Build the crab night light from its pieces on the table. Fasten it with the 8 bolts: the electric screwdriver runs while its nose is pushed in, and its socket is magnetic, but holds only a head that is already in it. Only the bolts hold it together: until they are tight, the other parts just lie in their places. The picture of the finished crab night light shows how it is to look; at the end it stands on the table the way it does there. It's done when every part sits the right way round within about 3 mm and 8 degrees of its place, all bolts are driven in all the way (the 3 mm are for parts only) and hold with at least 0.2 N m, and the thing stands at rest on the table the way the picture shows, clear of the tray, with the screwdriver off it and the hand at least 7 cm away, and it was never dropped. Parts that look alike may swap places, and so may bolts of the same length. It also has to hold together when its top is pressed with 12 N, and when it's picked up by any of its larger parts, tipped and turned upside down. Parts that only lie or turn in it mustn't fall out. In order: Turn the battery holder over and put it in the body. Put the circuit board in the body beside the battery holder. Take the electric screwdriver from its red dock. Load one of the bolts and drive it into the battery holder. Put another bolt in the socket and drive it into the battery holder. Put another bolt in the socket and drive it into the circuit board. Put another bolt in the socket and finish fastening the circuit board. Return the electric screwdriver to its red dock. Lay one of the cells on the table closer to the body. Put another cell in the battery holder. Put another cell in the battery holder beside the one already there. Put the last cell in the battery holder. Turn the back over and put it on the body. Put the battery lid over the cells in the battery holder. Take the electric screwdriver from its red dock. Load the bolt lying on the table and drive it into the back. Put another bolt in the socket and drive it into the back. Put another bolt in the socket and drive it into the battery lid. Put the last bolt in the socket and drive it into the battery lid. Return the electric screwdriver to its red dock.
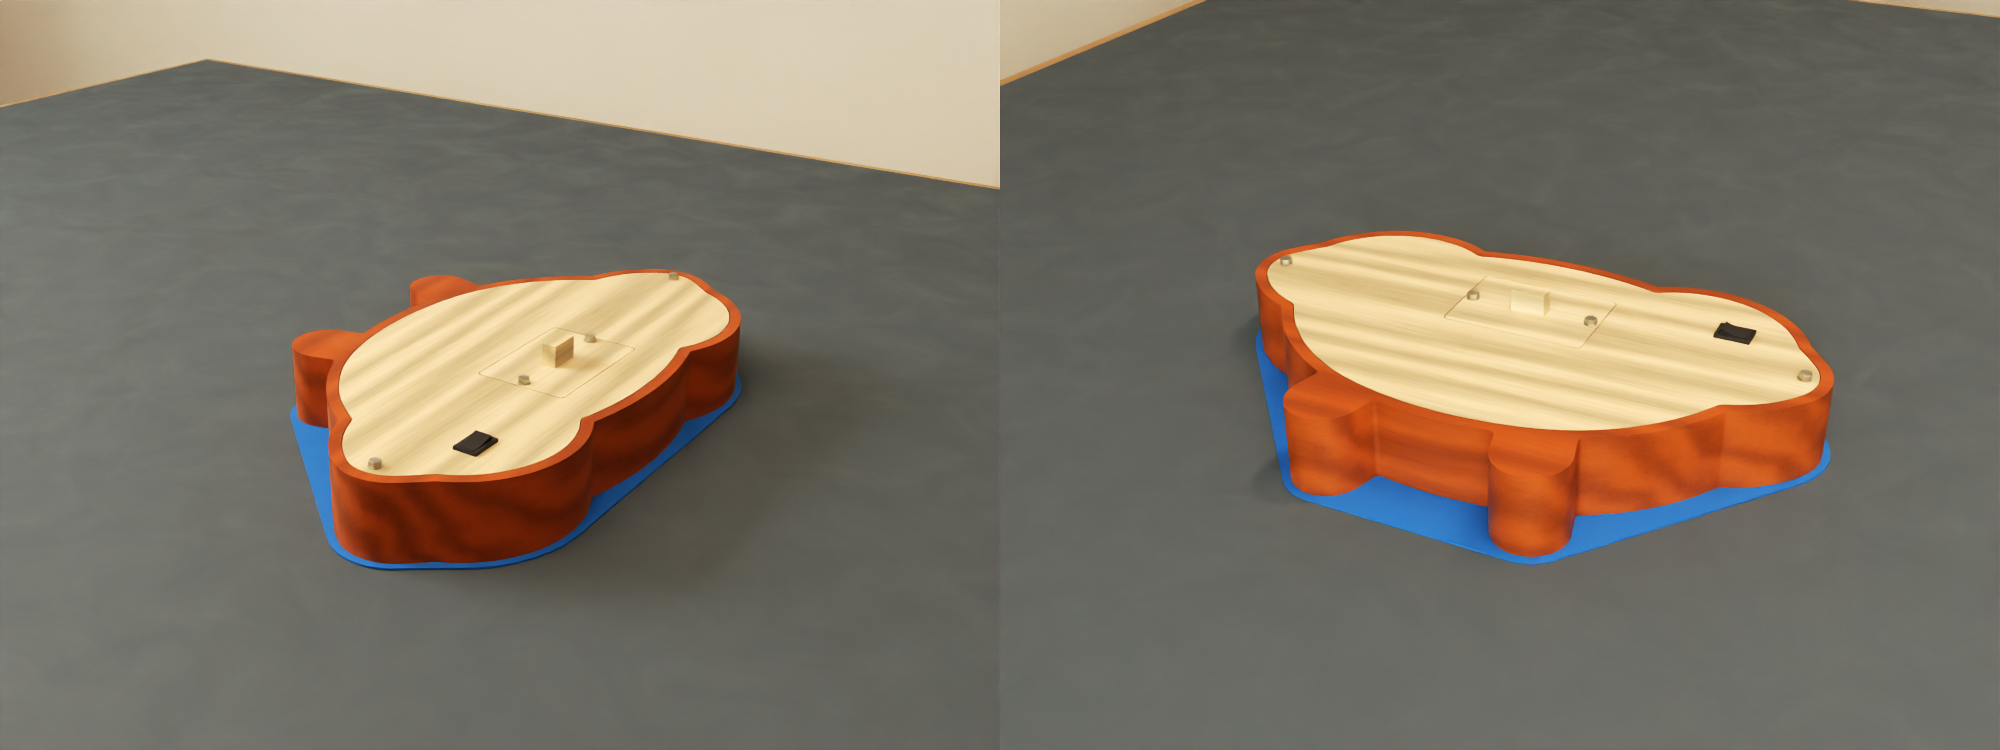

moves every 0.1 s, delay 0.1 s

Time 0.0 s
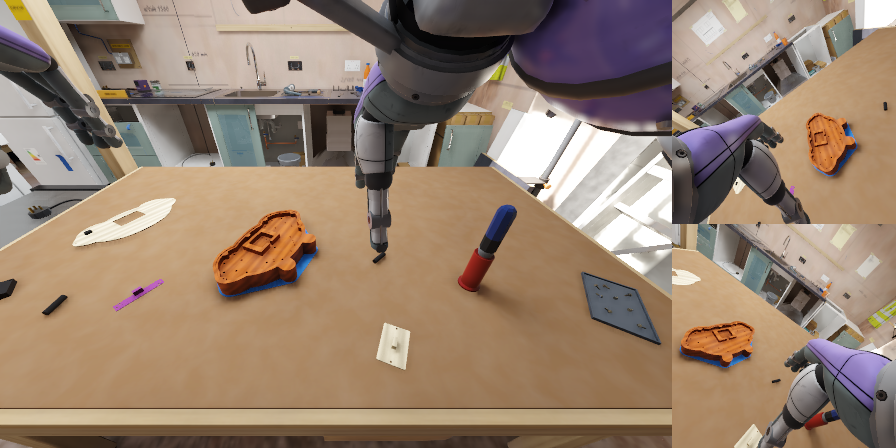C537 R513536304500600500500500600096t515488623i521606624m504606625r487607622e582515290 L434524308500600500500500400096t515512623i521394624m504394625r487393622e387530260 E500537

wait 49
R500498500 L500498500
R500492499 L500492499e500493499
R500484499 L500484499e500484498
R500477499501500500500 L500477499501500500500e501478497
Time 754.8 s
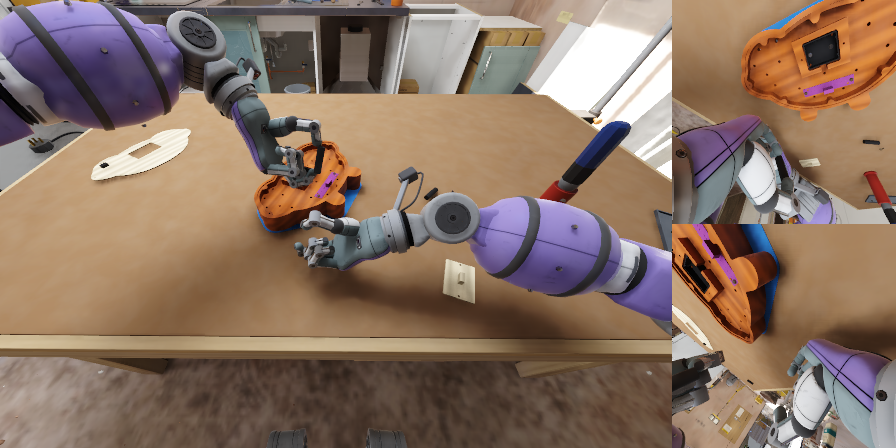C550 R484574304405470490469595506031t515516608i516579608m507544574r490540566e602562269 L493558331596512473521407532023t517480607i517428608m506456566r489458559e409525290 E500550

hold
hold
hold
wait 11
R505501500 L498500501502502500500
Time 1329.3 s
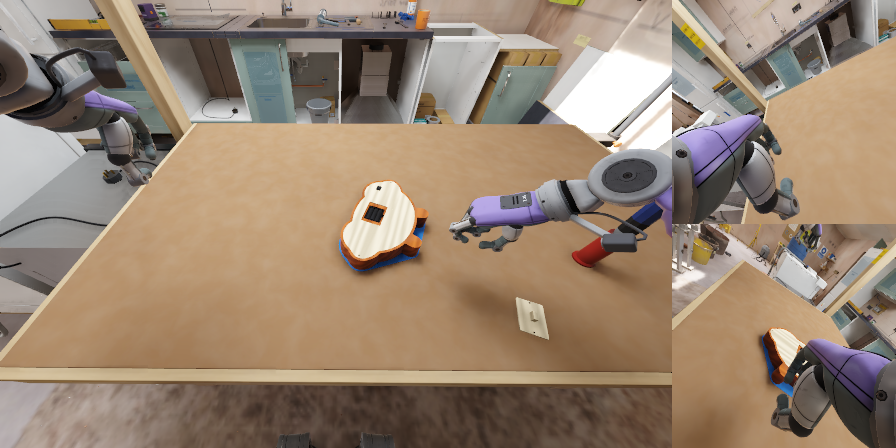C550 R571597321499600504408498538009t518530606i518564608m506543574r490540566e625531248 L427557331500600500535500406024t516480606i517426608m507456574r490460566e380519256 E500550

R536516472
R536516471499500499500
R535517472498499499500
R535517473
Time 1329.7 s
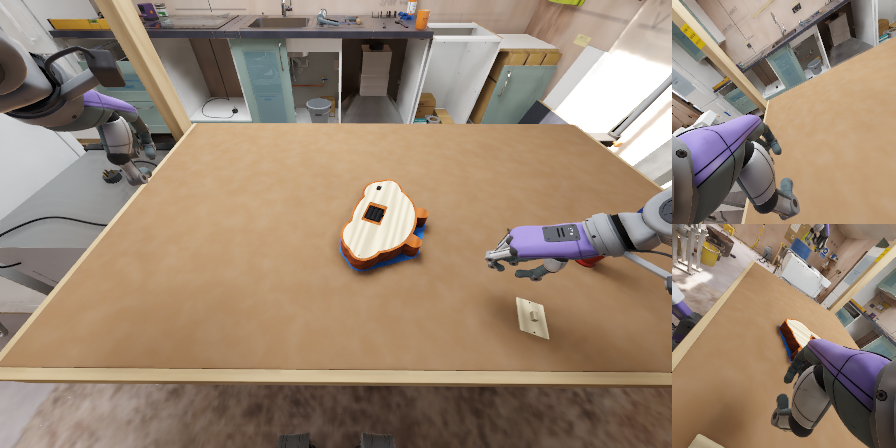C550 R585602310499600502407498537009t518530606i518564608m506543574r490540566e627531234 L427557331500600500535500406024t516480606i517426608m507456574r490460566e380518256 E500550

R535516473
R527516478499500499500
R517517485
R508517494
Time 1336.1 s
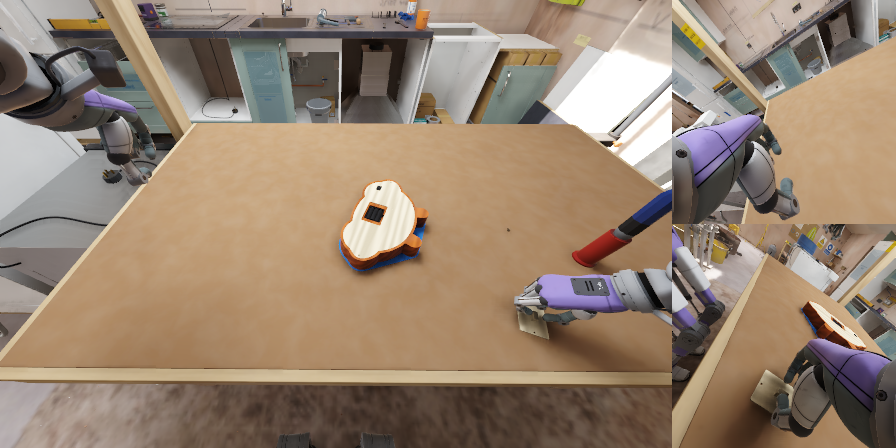C550 R603622296500600500407500537009t518530606i518564608m506543574r490540566e627532229 L427557331499600500535500406024t516480606i517426608m507456574r490460566e380518256 E500550

R500507500
hold
hold
Rt500502500i500498500
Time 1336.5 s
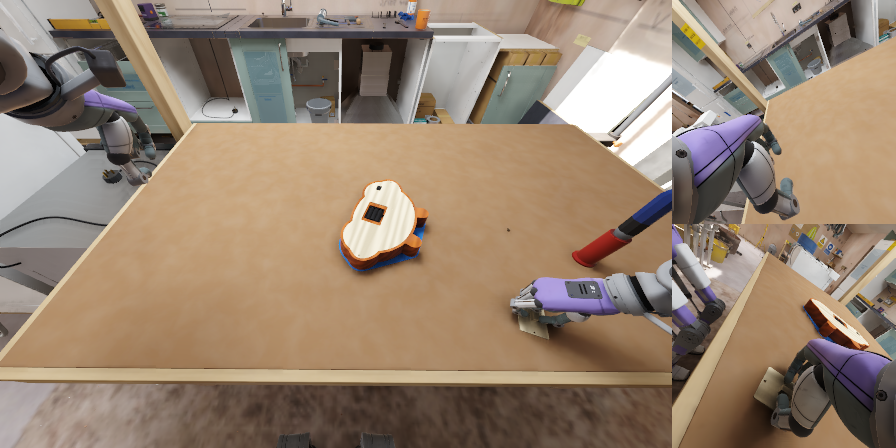C550 R603624296500600500407500537009t518530606i518564608m506543574r490540566e627532231 L427557331499600500535500406024t516480606i517426608m507456574r490460566e380518256 E500550

Rt500505500i500495500
Ri500495500
Ri500495500
Ri501495500
Rt500501500i501495500
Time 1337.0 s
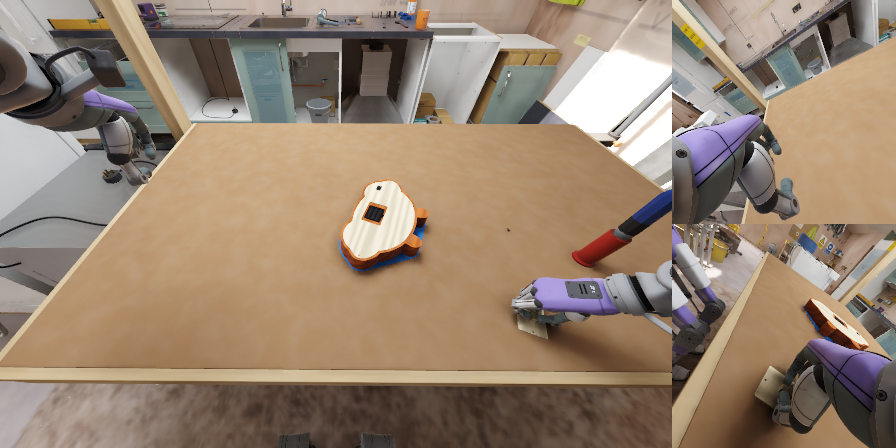C550 R603624296500600500407500537002t518534607i518560608m506543574r490540566e627532231 L427557331499600500535500406024t516480606i517426608m507456574r490460566e380518256 E500550

Rt500502500i501495500
Rt500503500i500499500
Rt500500498i500498498m500500499r500500499
Rt500501498i500497497m500500497r500500497
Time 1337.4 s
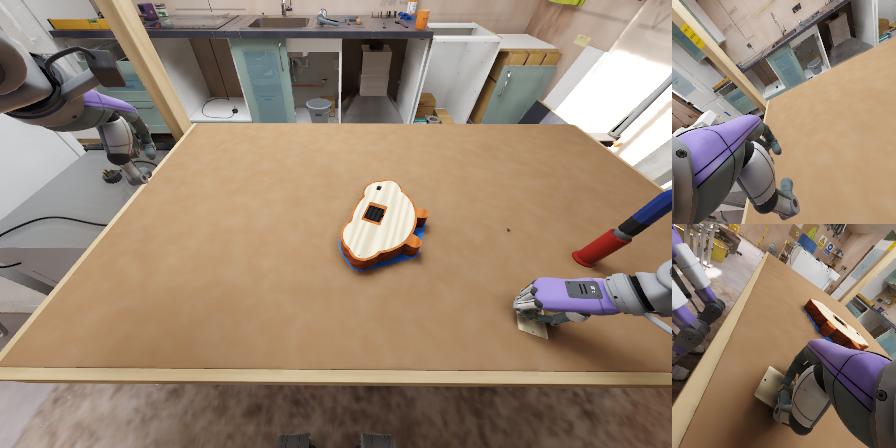C550 R603624296500600500407500537000t518536607i519556609m506543574r490540566e627532231 L427557331499600500535500406024t516480606i517426608m507456574r490460566e380518256 E500550

hold
Rt501503499i501497499m500500497r500500497
Rm500500497r500500497
Rm500500497
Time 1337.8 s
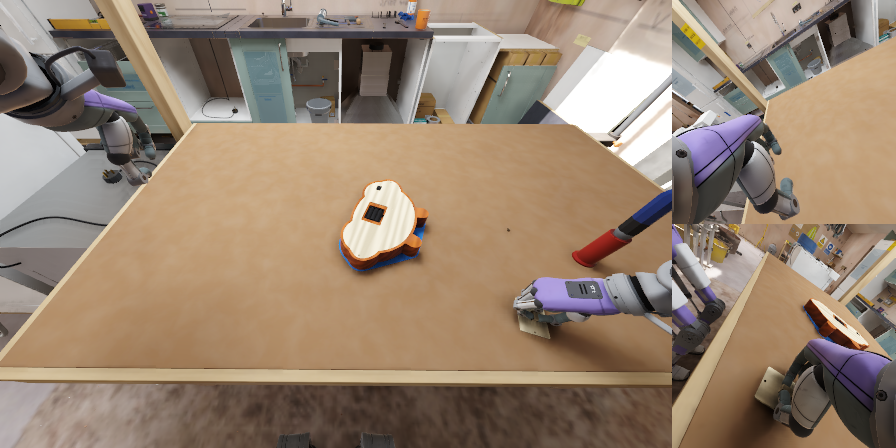C550 R603624296500600500407500537000t517535606i519555607m506543571r490541563e627532231 L427557331499600500535500406024t516480606i517426608m507456574r490460566e380518256 E500550

Ri500497499m500500497r500500497
Rm500500497r500501498
Rm500501498
hold
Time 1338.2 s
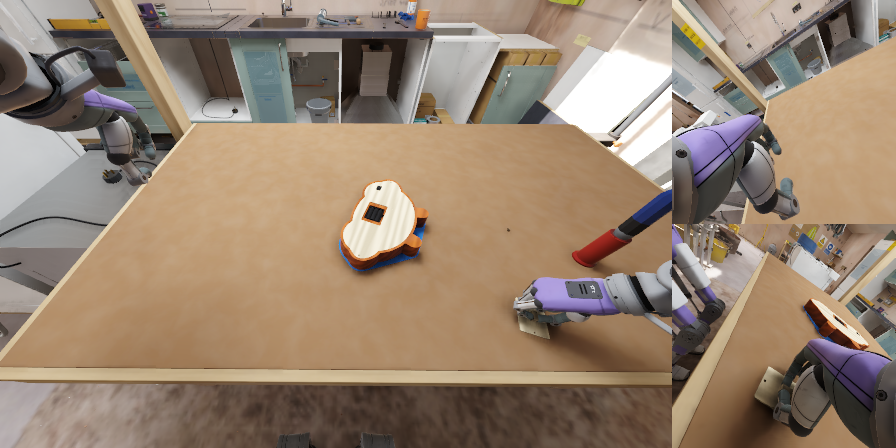C550 R603624296500600500407500537000t518535606i519555608m506543568r490541560e627532231 L427557331499600500535500406024t516480606i517426608m507456574r490460566e380518256 E500550

hold
hold
hold
hold
hold
hold
hold
Rt500503499
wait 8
R500497500
R500492501
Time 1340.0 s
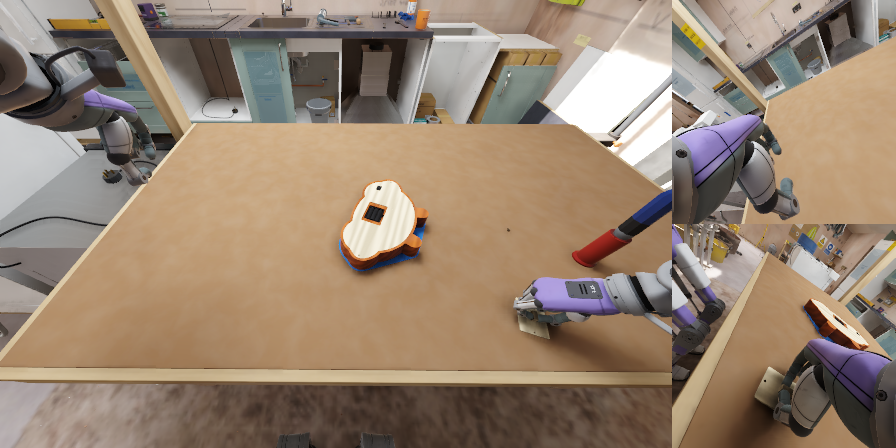C550 R603624296500600500407500537000t518535606i519555608m506544567r490542559e627532231 L427557331499600500535500406024t516480606i517426608m507456574r490460566e380518256 E500550

R500485500t500502499
R500478499
R498475501
R495475505
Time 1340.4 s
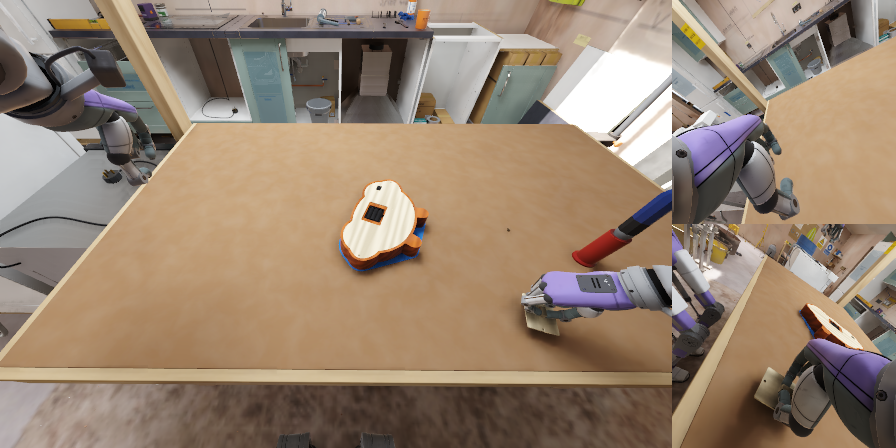C550 R602616296500600500407500537000t517535606i519555608m506544567r490542559e627531228 L427557331499600500535500406024t516480606i517426608m507456574r490460566e380518256 E500550

R487480513
R477485521
R469491527500501501500
R465495529
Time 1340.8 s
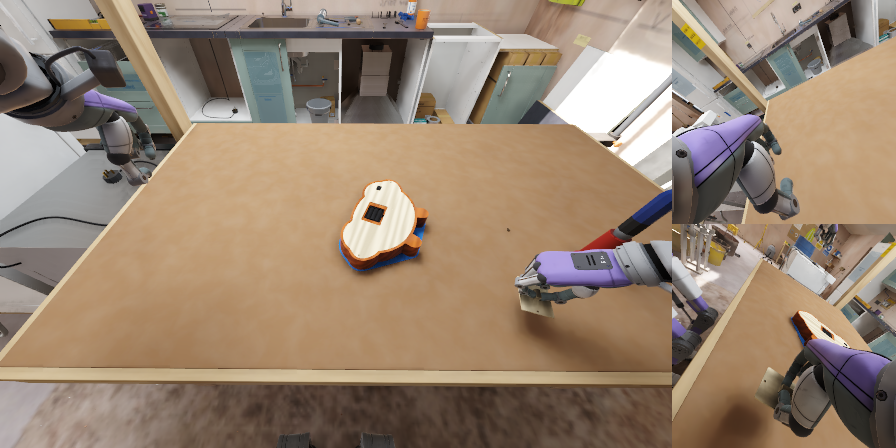C550 R595609302500600500407500537000t517535606i519555608m506544566r490542559e627530229 L427557331499600500535500406024t516480606i517426608m507456574r490460566e380518257 E500550

R464496529
R463495530500501500500e496502534
R463495530
R464496530e492500537
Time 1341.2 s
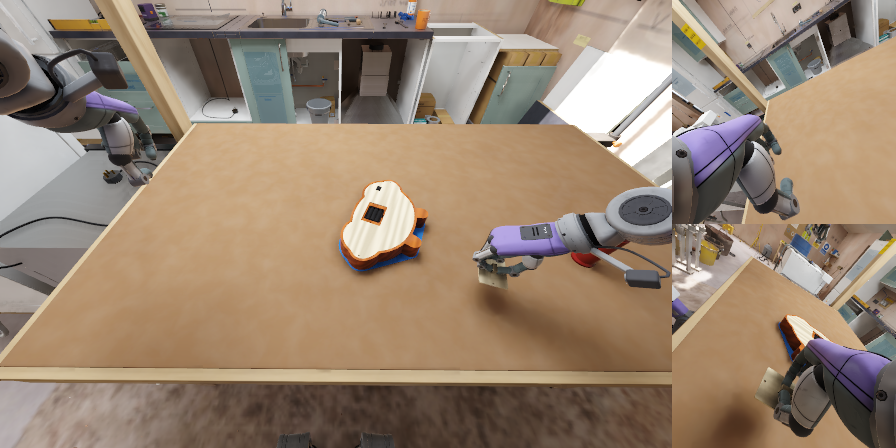C550 R576605308500600500407500538000t517535606i519555608m506544566r490542559e623531235 L424555323499600500535500406024t516480606i517426608m507456574r490460566e377516248 E500550

R464497530501501500500
R465495532
R465496530500501501500
R464496531500501501500
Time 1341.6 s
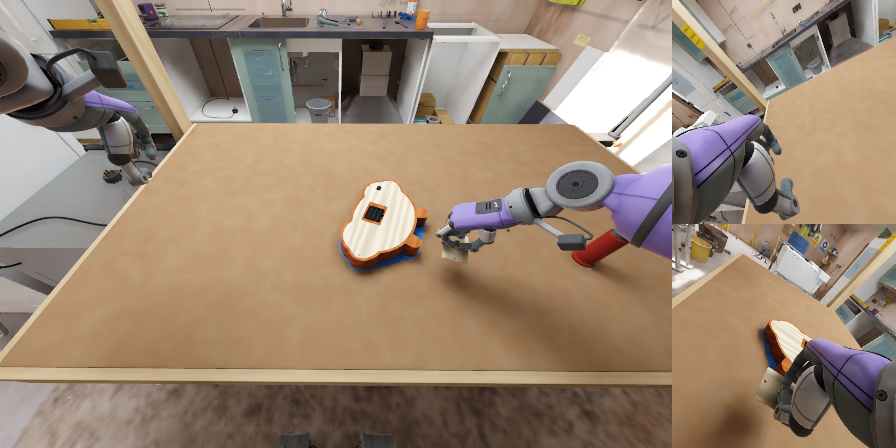C550 R560603321500600500408500539000t517535606i519555608m506544566r490542559e618531251 L424555322499600500535500406024t516480606i517426608m507456574r490460566e377516248 E500550

R464496531e479497538
R463497531501501500500
R462497532
R462497532501501500500
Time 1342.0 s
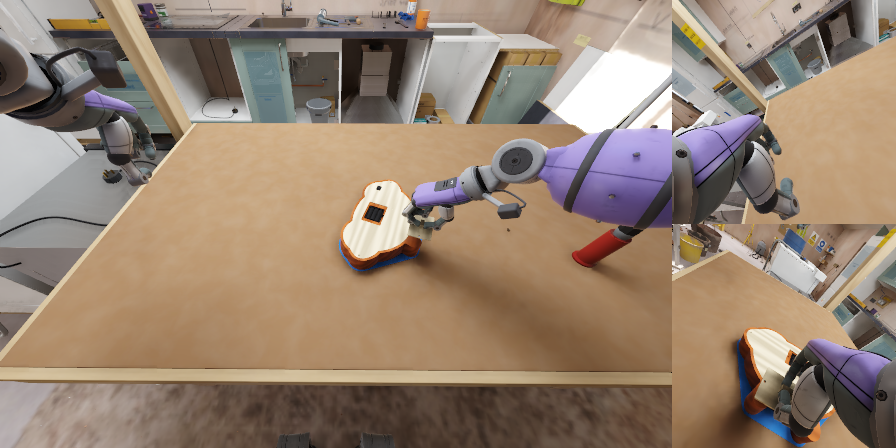C550 R547604342499600500409500540000t517535606i519555608m506544566r490542559e612532275 L427557331499600500535500406024t516480606i517426608m507456574r490460566e380518256 E500550

R465497531
R466497531501501500500e468499530
R471499526
R475501521i501496498
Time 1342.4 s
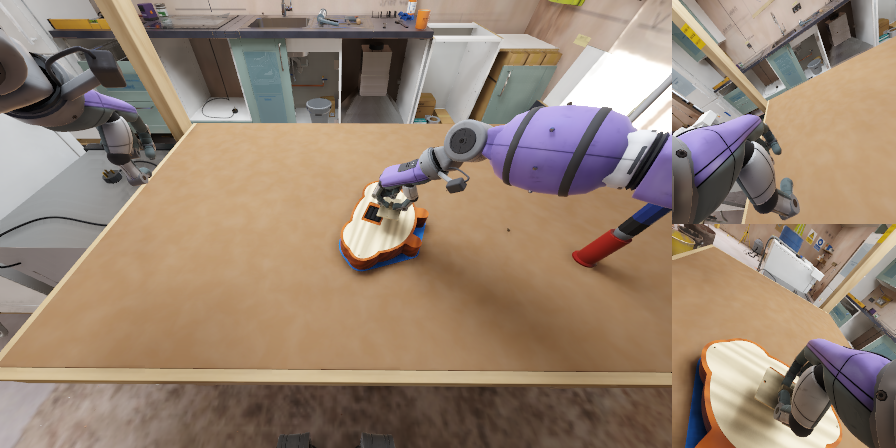C550 R534603354500600500409500541000t517535606i519554608m506544566r490542559e599533290 L427557331499600500535500406024t516480606i517426608m507456574r490460566e380518256 E500550

R484508513500501500500
R493516506t500503499
R499519501
R500514500
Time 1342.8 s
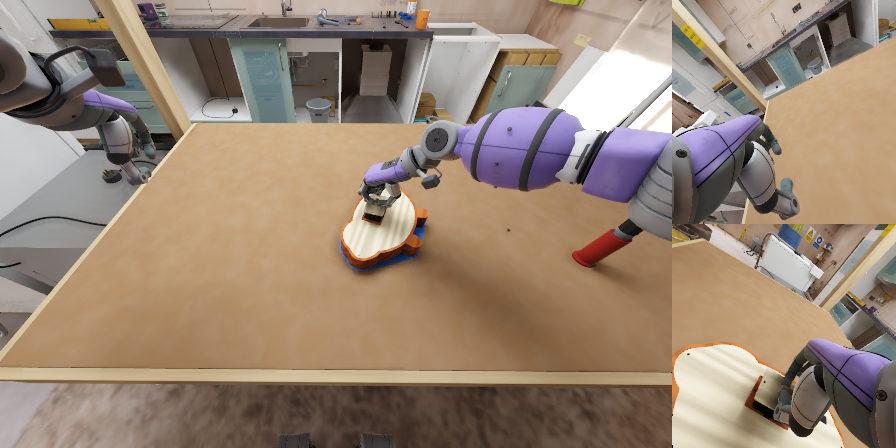C550 R526606361500600500409500542000t517535606i519554608m506544566r490542559e590536296 L427557331499600500535500406024t516480606i517426608m507456574r490460566e380518256 E500550

R500508500501500500500
R500503499
hold
Rt501503499
